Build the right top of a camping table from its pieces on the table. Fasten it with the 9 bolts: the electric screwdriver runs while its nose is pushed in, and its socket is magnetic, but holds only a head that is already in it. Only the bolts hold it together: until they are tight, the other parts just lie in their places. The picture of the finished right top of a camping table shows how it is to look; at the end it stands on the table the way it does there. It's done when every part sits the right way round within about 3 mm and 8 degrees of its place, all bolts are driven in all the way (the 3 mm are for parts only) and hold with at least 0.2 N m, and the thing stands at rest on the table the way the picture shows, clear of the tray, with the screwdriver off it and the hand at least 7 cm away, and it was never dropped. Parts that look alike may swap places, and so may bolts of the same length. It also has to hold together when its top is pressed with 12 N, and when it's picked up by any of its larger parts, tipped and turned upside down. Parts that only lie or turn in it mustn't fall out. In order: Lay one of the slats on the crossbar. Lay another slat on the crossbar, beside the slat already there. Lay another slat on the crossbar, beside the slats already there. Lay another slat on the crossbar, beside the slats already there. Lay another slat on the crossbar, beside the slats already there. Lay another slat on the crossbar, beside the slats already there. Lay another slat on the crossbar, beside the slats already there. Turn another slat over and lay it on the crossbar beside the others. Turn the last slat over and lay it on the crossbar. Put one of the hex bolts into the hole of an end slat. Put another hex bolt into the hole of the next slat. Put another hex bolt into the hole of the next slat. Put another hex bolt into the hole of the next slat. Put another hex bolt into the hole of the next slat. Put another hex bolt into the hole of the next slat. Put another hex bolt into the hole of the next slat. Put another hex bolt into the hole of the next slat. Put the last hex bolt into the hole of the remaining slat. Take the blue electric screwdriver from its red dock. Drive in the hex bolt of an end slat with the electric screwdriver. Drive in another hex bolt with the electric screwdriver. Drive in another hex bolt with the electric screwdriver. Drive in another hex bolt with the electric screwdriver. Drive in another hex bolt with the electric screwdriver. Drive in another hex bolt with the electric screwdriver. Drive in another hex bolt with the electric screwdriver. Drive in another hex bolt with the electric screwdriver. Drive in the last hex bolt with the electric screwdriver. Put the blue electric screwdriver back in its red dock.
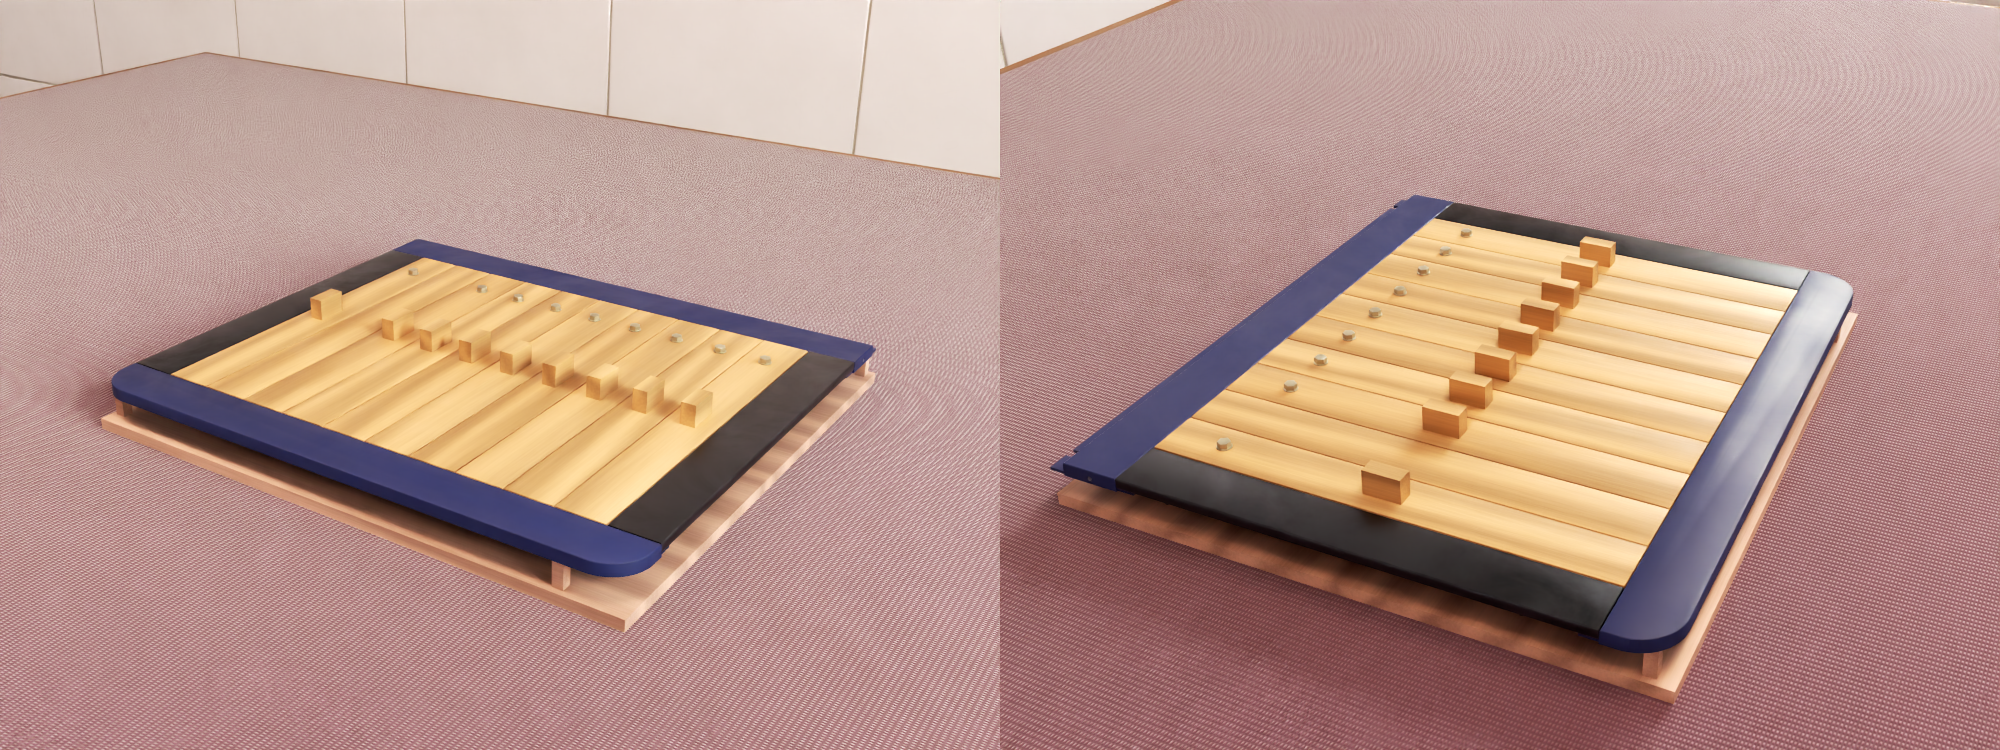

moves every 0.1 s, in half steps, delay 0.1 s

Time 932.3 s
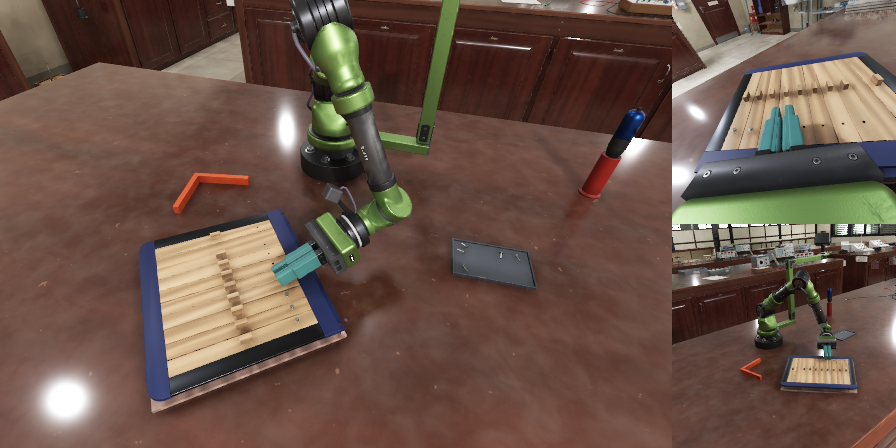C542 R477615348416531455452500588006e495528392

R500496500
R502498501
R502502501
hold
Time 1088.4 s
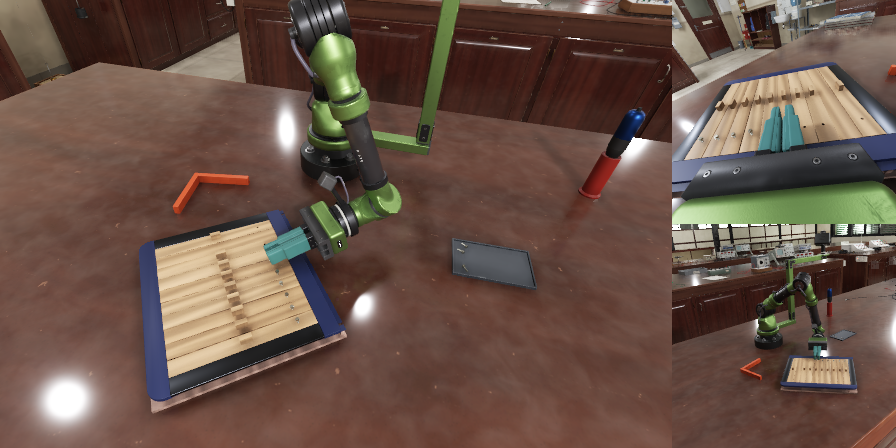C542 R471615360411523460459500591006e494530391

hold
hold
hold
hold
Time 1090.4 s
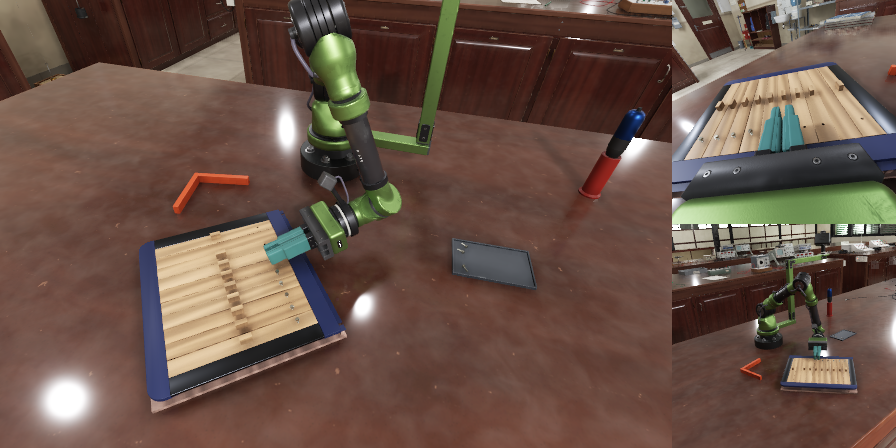C542 R471615360411523460459500591006e494530391

hold
hold
hold
hold
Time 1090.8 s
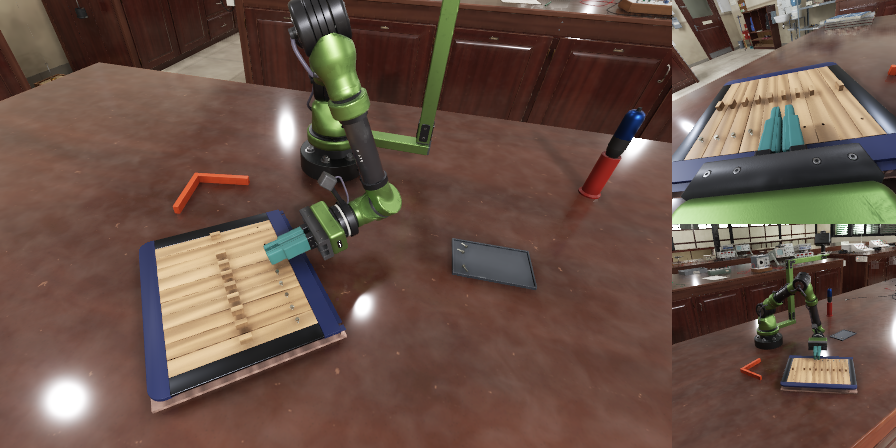C542 R471615360411523460459500591006e494530391

hold
hold
hold
hold
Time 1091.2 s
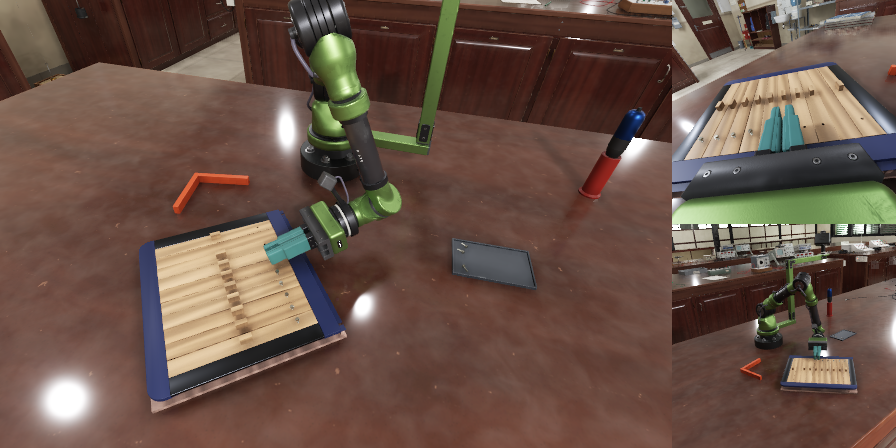C542 R471615360411523460459500591006e494530391

hold
hold
hold
hold
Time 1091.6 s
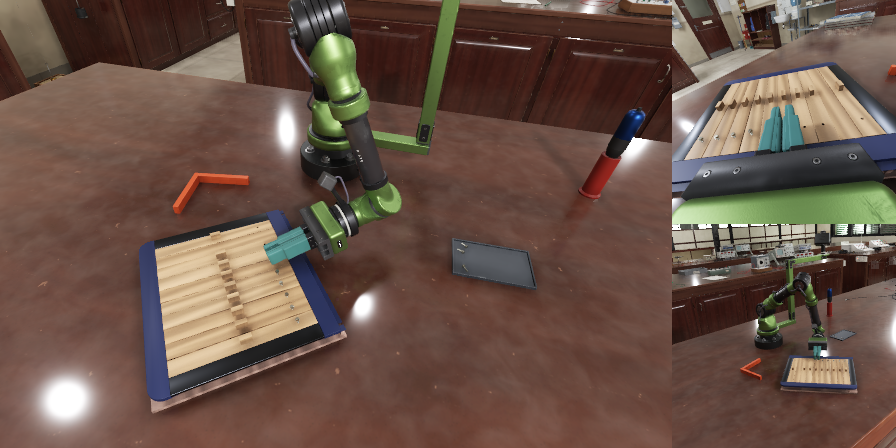C542 R471615360411523460459500591006e494530391

hold
hold
hold
hold
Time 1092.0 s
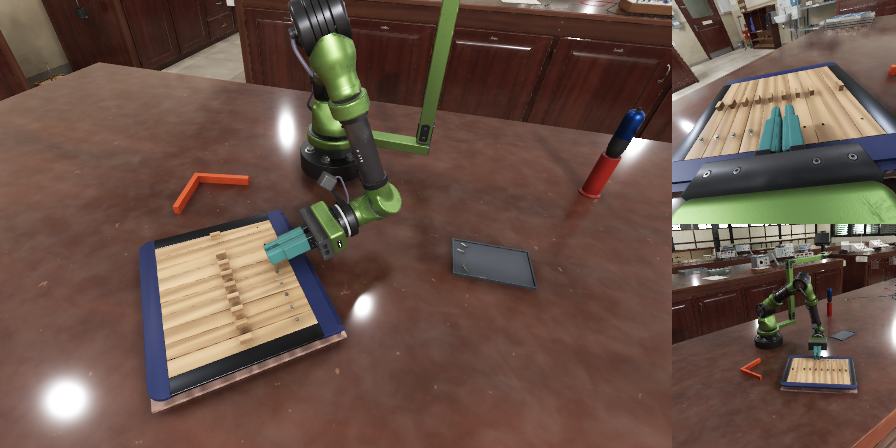C542 R471615360411523460459500591006e494530391

hold
hold
hold
hold
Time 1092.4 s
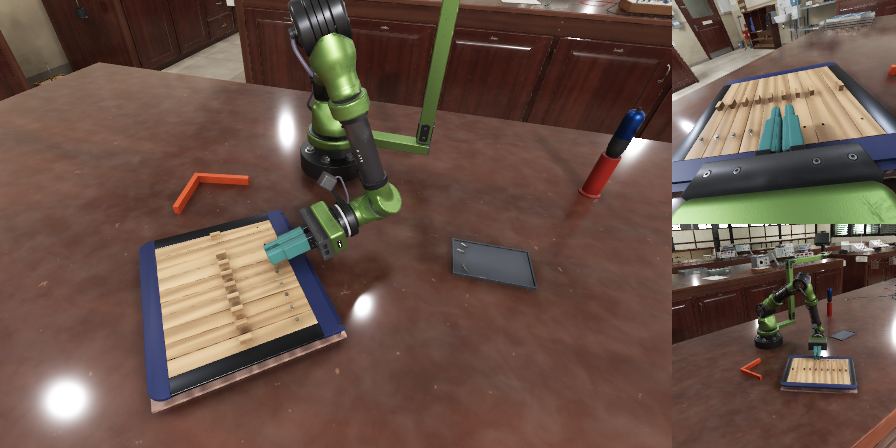C542 R471615360411523460459500591006e494530391

hold
hold
hold
hold
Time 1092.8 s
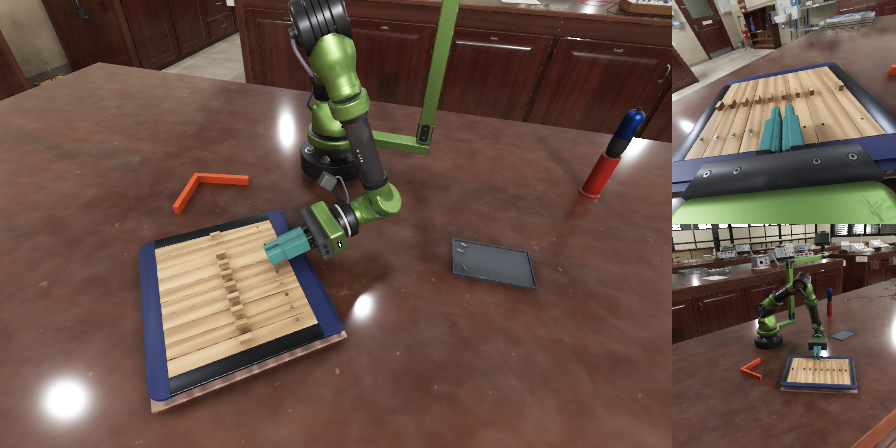C542 R471615360411523460459500591006e494530391

hold
hold
hold
hold
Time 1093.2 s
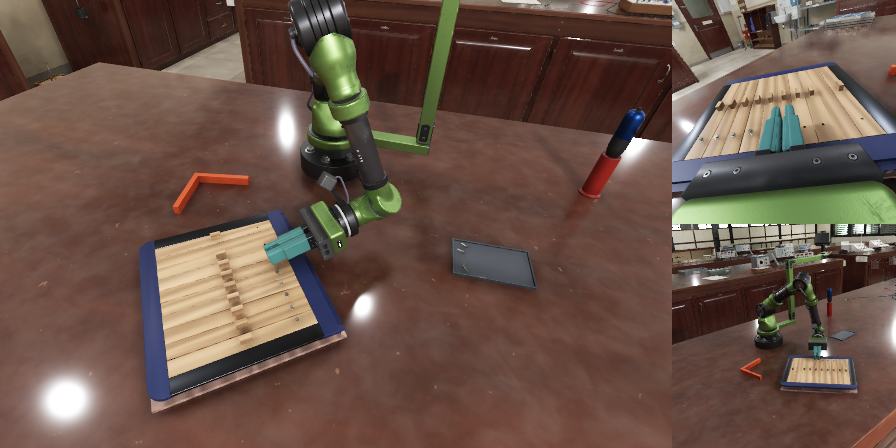C542 R471615360411523460459500591006e494530391

hold
hold
hold
hold
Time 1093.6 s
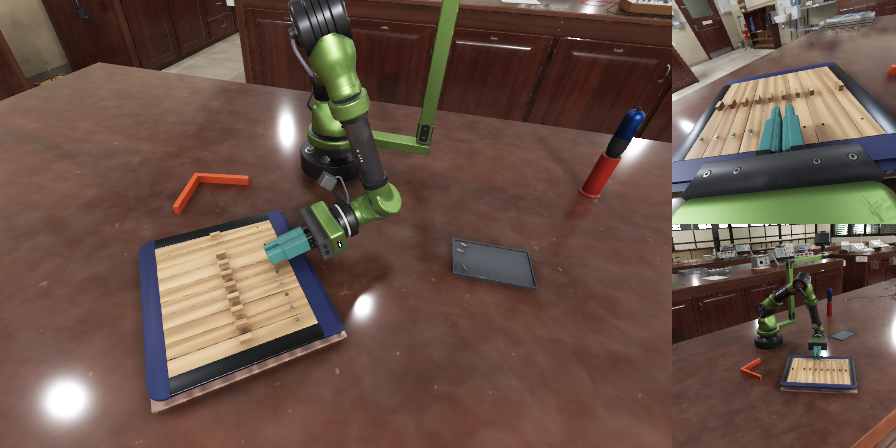C542 R471615360411523460459500591006e494530391

hold
hold
hold
hold
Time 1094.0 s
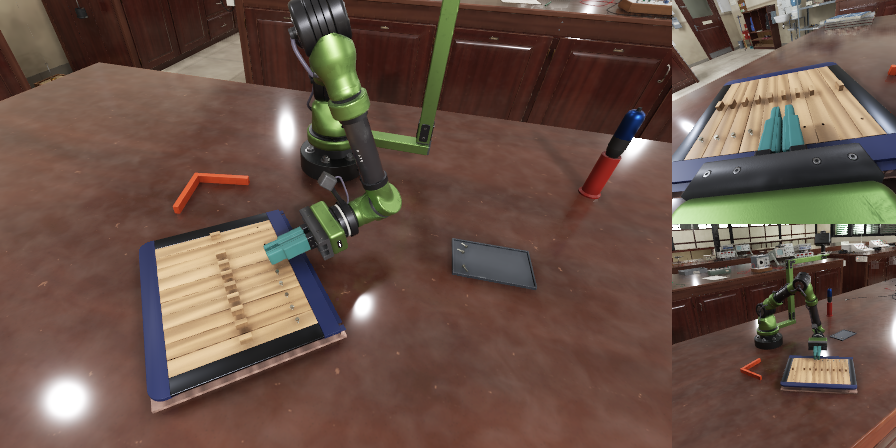C542 R471615360411523460459500591006e494530391

hold
hold
hold
hold
